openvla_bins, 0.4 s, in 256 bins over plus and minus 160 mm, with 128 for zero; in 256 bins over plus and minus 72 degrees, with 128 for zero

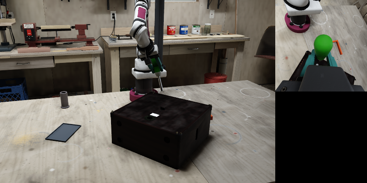R 90 -101 1140, 36 54 76, 93 -19 -30, 29. Camera 553, 0 -94 -34

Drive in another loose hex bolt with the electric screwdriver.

148 135 111 94 97 89 0
